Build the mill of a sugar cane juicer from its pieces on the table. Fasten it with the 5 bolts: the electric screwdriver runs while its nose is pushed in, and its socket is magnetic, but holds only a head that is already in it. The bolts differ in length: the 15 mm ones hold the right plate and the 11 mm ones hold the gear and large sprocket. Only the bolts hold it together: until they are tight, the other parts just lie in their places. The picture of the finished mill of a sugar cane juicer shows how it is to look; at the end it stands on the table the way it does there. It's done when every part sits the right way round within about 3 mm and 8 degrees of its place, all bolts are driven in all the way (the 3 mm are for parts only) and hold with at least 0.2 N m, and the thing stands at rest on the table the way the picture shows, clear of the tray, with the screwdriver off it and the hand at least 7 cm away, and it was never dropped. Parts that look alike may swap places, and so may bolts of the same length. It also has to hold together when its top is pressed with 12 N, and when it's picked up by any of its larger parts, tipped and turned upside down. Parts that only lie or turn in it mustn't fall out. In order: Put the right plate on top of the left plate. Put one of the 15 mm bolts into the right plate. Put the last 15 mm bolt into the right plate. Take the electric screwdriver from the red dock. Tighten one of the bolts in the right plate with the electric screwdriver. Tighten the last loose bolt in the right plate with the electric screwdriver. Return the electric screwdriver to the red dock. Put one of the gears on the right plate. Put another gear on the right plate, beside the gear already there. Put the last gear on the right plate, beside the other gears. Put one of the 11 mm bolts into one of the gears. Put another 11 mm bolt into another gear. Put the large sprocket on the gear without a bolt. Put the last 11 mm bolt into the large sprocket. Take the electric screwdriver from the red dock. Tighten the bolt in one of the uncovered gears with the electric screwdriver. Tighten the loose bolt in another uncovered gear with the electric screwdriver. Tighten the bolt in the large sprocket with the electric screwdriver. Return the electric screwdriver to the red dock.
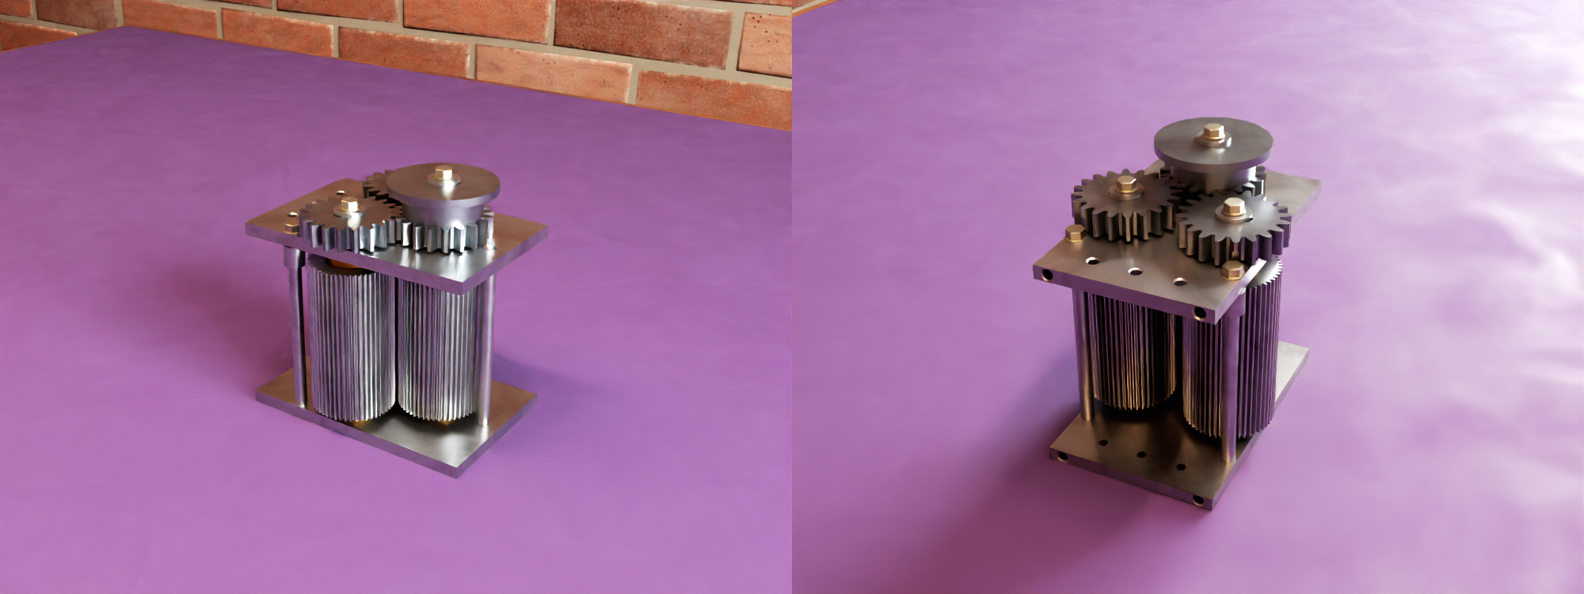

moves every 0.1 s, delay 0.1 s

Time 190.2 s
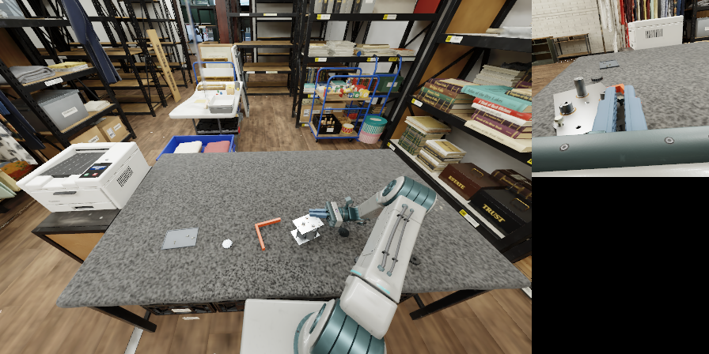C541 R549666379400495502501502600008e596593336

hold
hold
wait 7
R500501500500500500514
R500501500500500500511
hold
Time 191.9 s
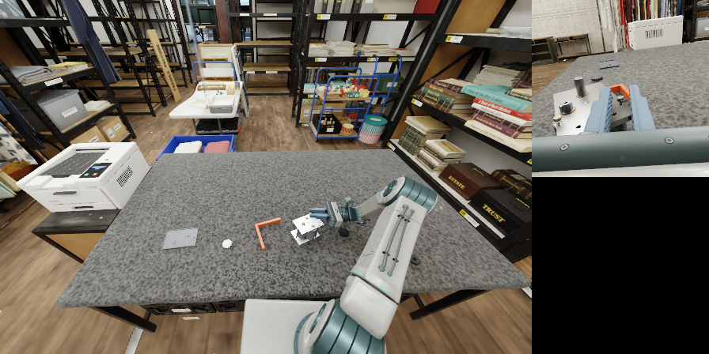C541 R549666379400495502501502600019e596593335

hold
hold
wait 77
R500497500
R502491500
R506482500500500499540
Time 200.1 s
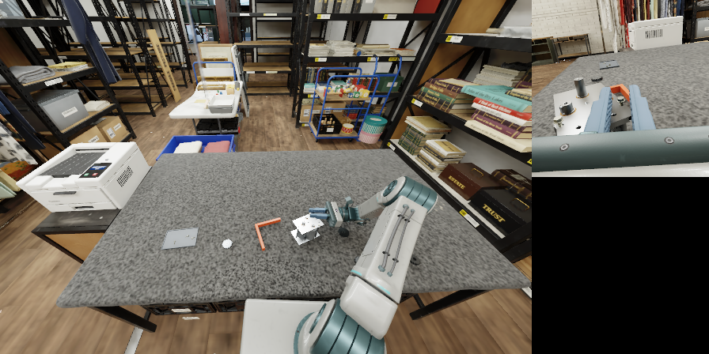C541 R549666379400495502501502600019e596593335

R511474499500499497540
R515468499500499494540
R520464498500498491540
R525462498500497488540
R527462497500497486523
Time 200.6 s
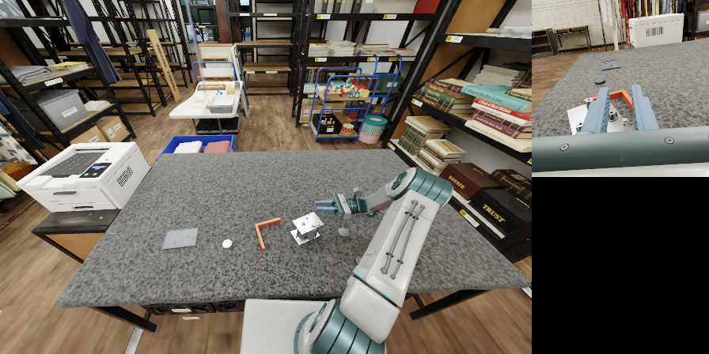C541 R555652378400503500500502600039e594580330

R527462497501497485500
R530461497501496485500
R533462497501496484500
R536465498501496482500
R538469497502496480500
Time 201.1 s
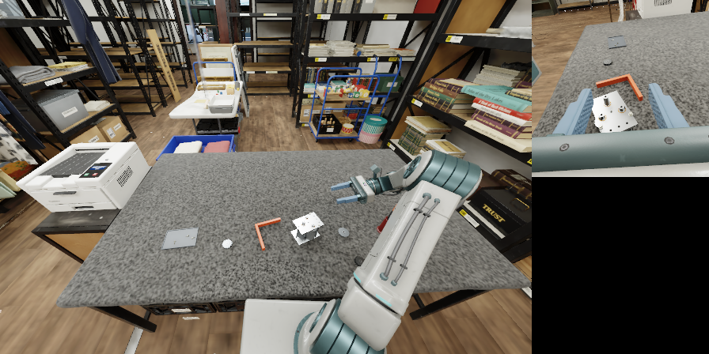C541 R572631377406532494494502600062e587560320

R542476496502495478500
R546484495502495476500
R550491495503495474500
R551496496504495474500
R552501498504494474500
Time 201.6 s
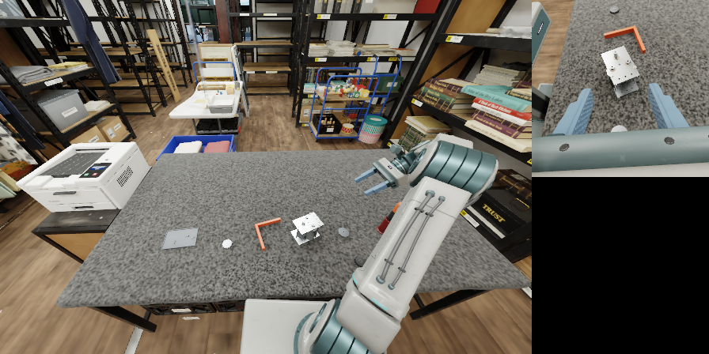C541 R592622375424565490488502599062e584554317

R552505498504494473500
R552508497505494473500
R553509496506494474500
R553514497506495474500
R549517498506495475500
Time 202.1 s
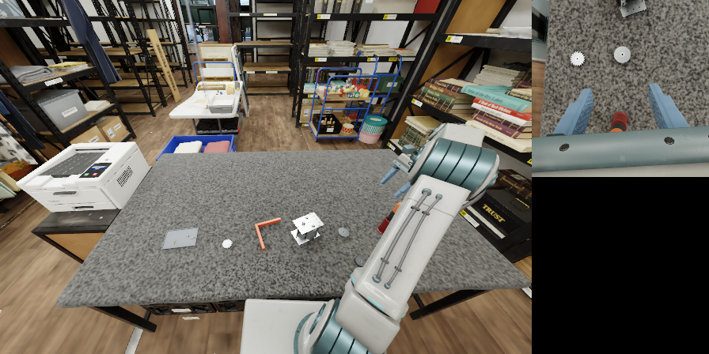C541 R619623373462592491479501598062e582552317

R541518497506495478500
R533518497505496482500
R524522499504497487500
R515523501503498492500
R507521501
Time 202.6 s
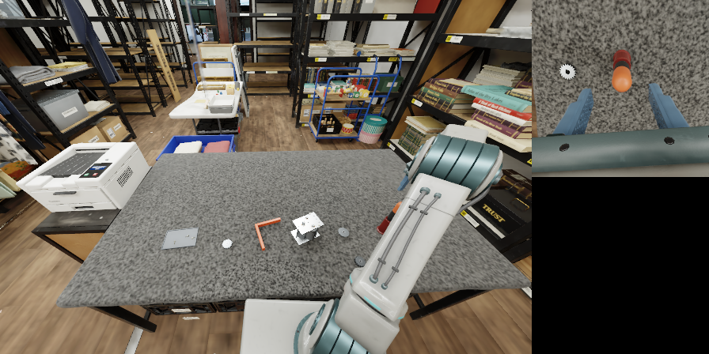C541 R640634372497600498472501596062e580550315

R502515501501500498500
R499509501
hold
hold
hold
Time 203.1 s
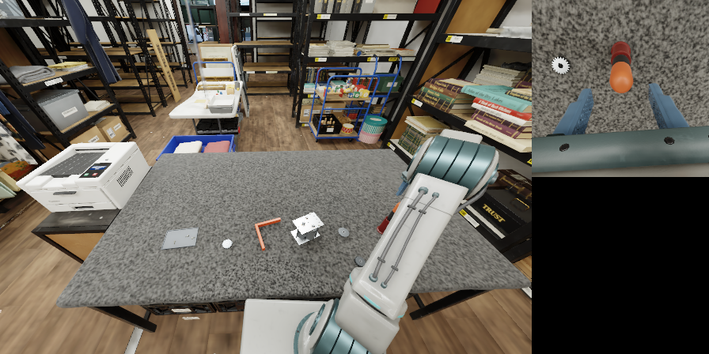C541 R641639372500600500472500596062e580551316

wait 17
R500502499
R500509499
R500518499
R499529500
R499534500
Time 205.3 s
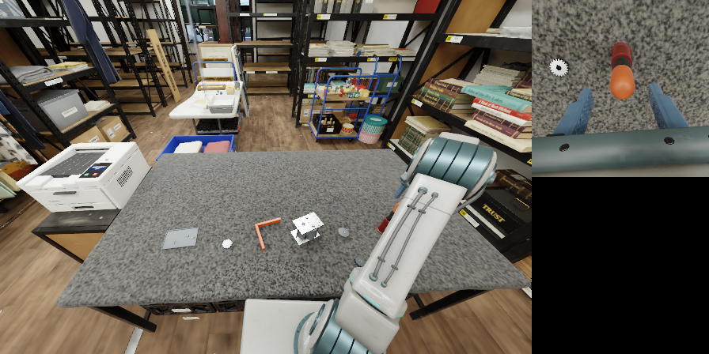C541 R641644372500600500472500596062e581552317

R500535501
R501531501
R500523501
R499515501
hold
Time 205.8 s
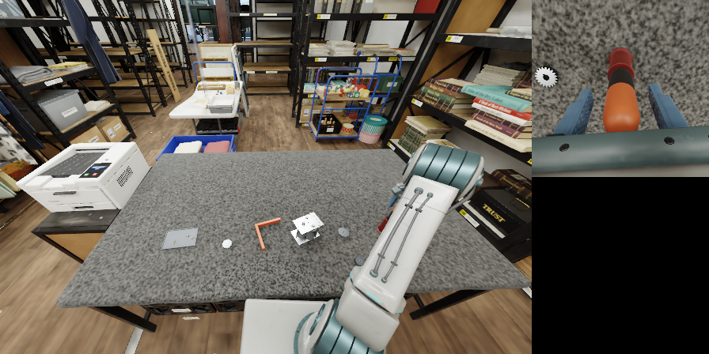C541 R641659372500600500472500596062e584557321

hold
R500500500500500500460
R500500500499500500460
R500500500499500500460
R500500500500500500490
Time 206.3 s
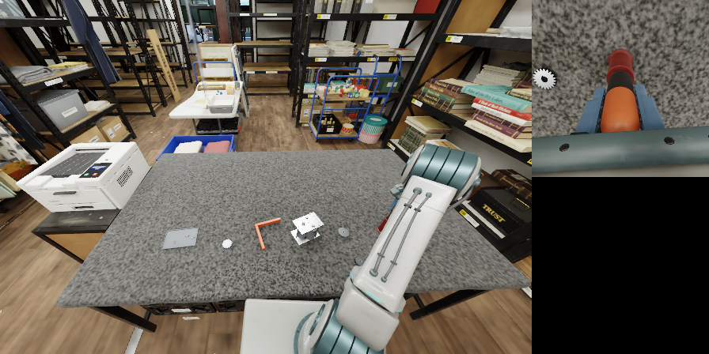C541 R640660373500600499471501596031e584558321

R500500500500500500490
R500500500500500500490
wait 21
R500499500
R500493501
R499484501
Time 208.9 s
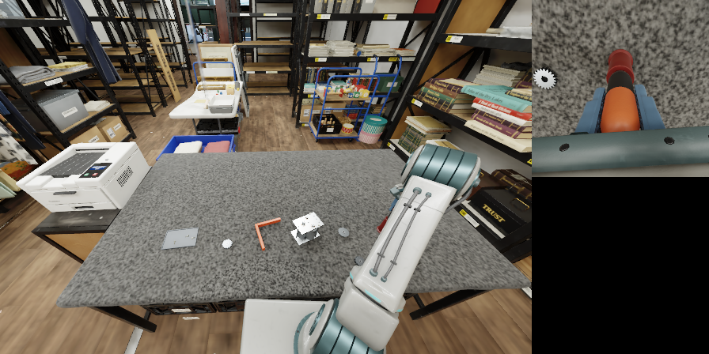C541 R640660373500600499472501596031e584558321

R499471501
R499462500
R500455500
R499455499
R496460499
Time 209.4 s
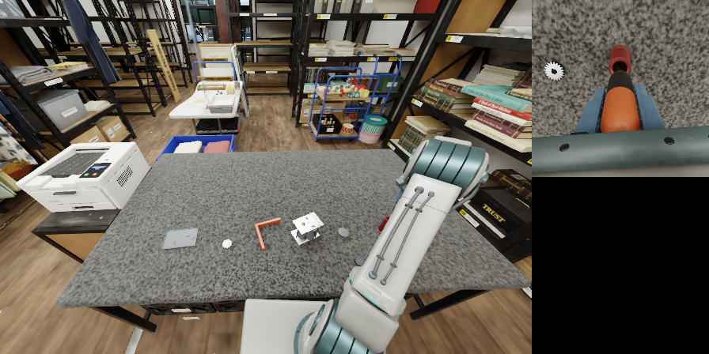C541 R640646373500600499472501596031e581553318

R492468499
R482480499
R471488497
R460495494
R454497493
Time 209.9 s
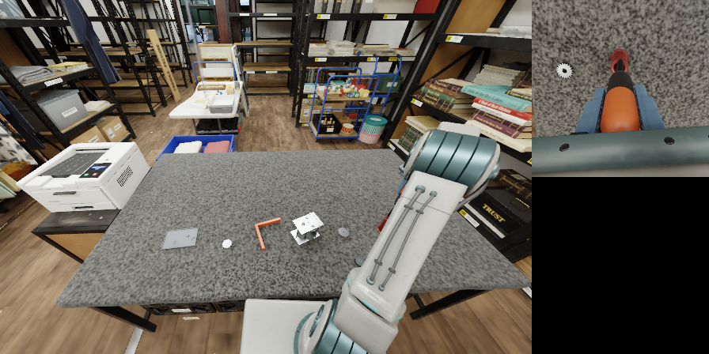C541 R633632372500600499472501596031e574546314

R450497493
R449496494
R448495494
R447496494
R447495494
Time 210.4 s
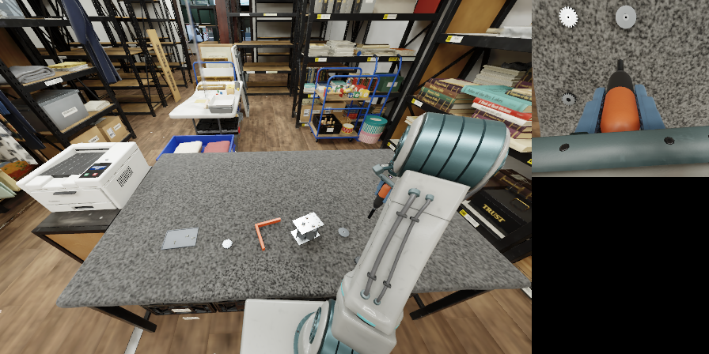C541 R608631369500600499472501596031e560536305

R447494494
R448494495
R449496495
R449496495
R450496495
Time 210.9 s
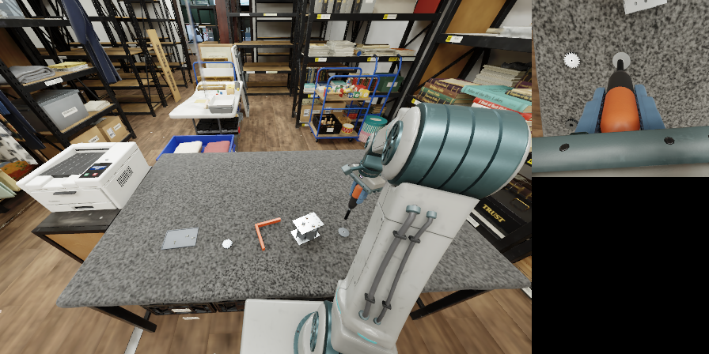C541 R582629366500600499472501596031e548530296

R453497494
R460499494
R469505496
R479511497
R489515499
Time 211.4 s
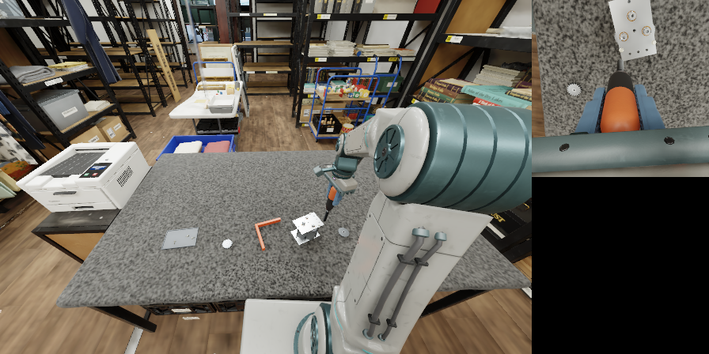C541 R560629364500600499471501596031e542527289

R496513500
R500508500
hold
R500499499
hold
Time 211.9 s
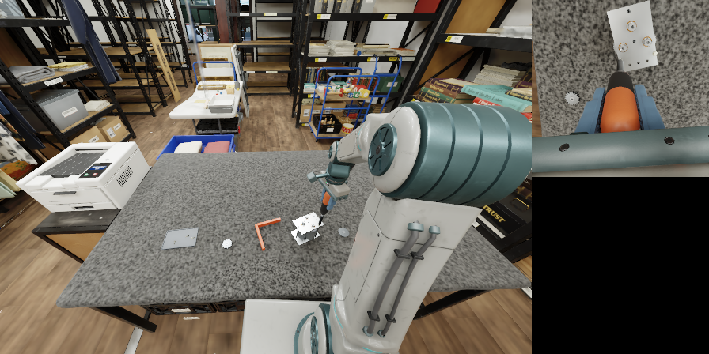C541 R557634363500600499472501596031e542528292

R500499500
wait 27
R500500500
R500501500
R501502501
R501502501
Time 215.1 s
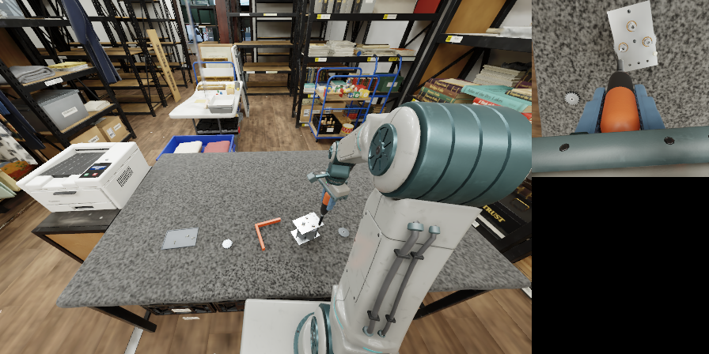C541 R557634363500600499472501596031e542528292

R501502501
R500504500
R500506500
R500507500
hold
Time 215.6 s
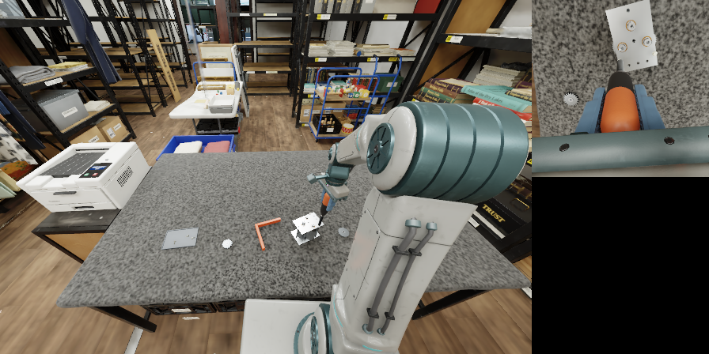C541 R557636364500600499472501596031e542528294

hold
R499504499
R499505500
R499505501
hold
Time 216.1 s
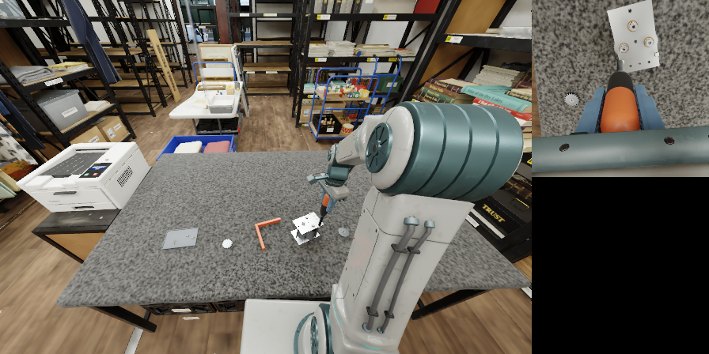C541 R557637364500600499471501596031e542528294

R500505500
hold
R500504500
R500505500
hold
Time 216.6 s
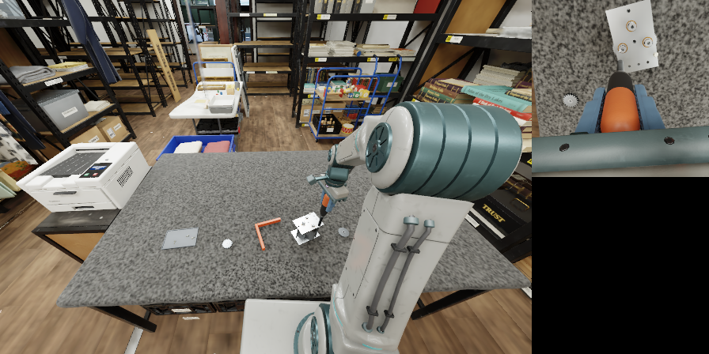C541 R557637364500600499472501596031e542529294

hold
R500505500
hold
hold
R500505500
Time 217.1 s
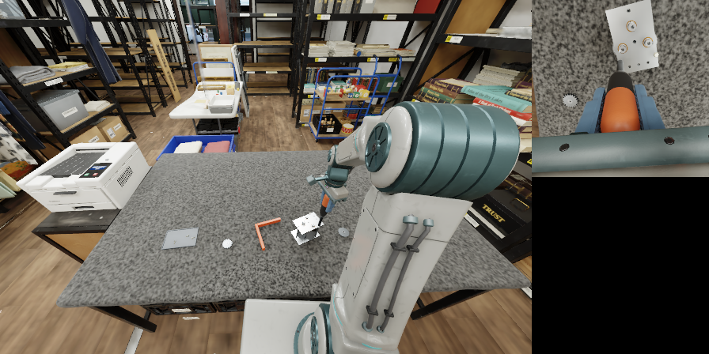C541 R557638364500600499471501596031e542529294

hold
R500505500
hold
R500506500
hold
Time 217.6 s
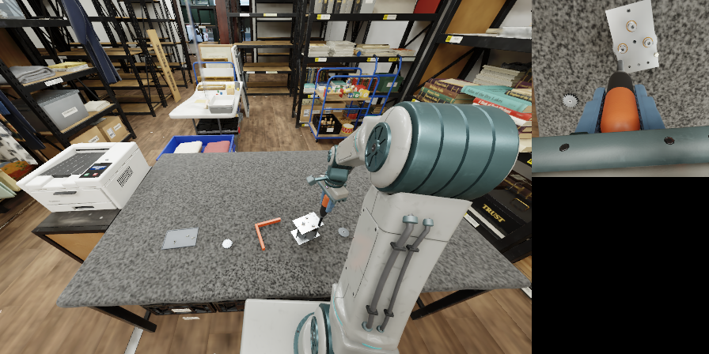C541 R557638364500600499471501596031e542529295

hold
R500505500
hold
hold
R500505500
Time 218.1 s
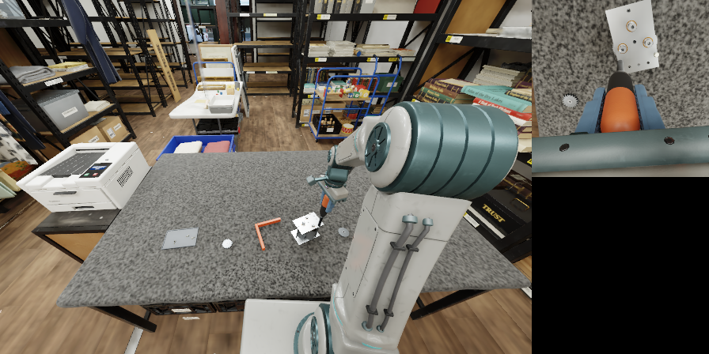C541 R557638364500600499471501596031e542529295

hold
R500506500
hold
hold
R500505500
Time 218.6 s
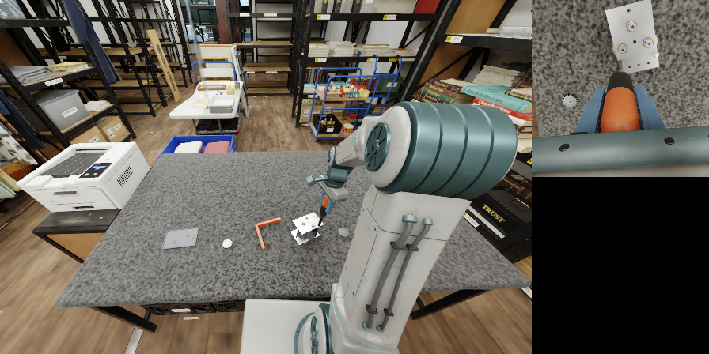C541 R557638364500600499471501596031e542529295

hold
hold
R500505500
R500506500
hold
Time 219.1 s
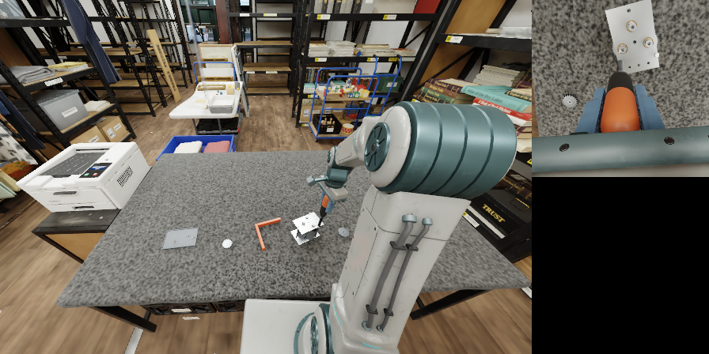C541 R557639364500600499471501596031e542529295

hold
R500505500
hold
R500505500
hold
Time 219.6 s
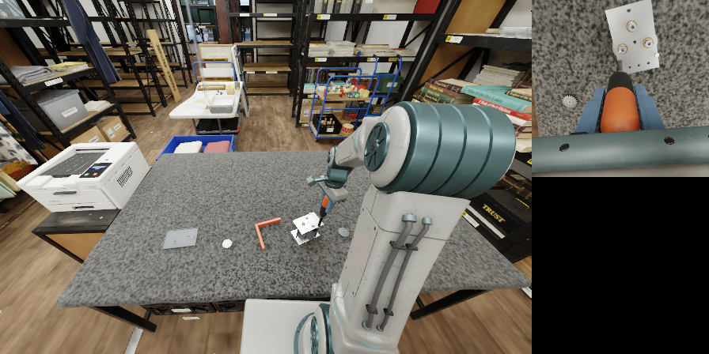C541 R557639364500600499471501596031e542529295

R500506500
hold
hold
R500505500
hold
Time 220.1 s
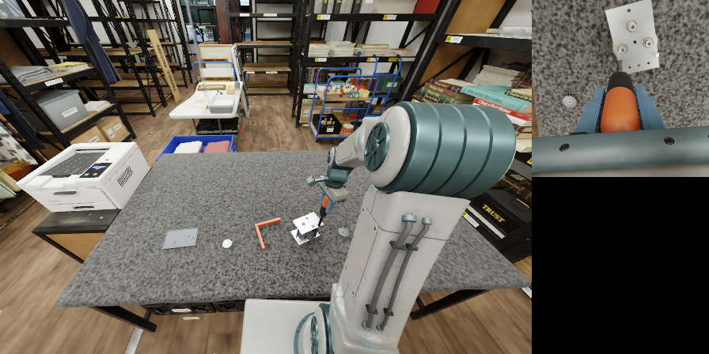C541 R557639364500600499471501596031e542529295

R500506500
hold
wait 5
Re493501503
hold
hold
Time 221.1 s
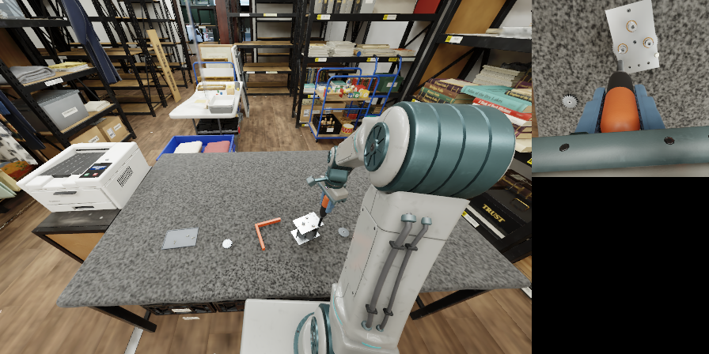C541 R557639364499600499471501596031e541529295

hold
hold
hold
hold
hold
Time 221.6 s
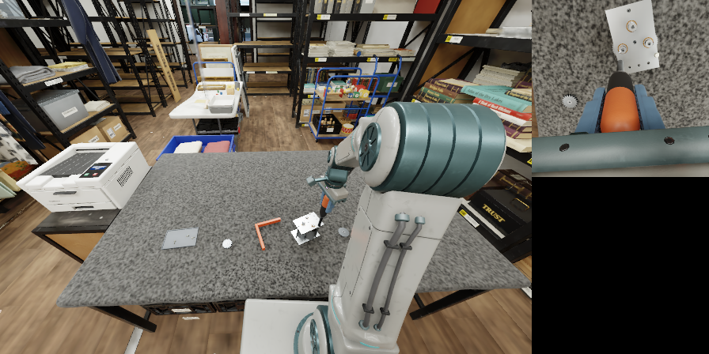C541 R557639364500600499471501596031e541529295

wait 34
R500505500
R500500500
R500493500
R499486502
R499482504
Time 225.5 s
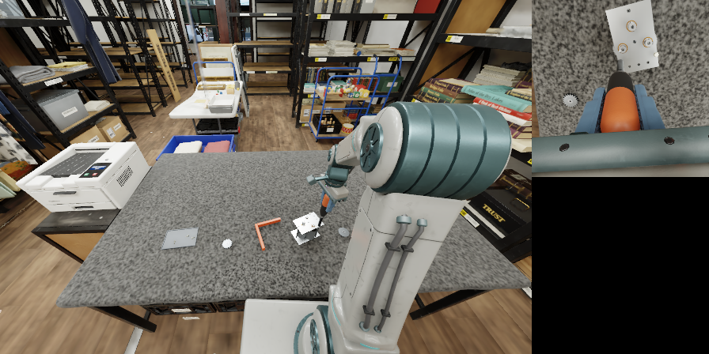C541 R557637363500600499471501596031e540528294

R496485508
R494493513
R490498521
R488500526501500500500
R488499526
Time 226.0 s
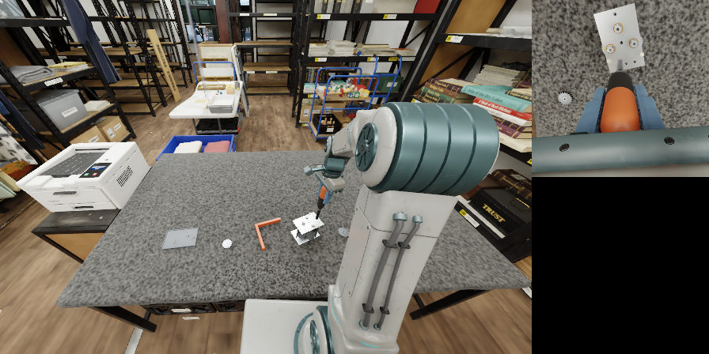C541 R554632371500600499472501596031e540529296

R490499522
R493501515
R496504508
R499504502
hold
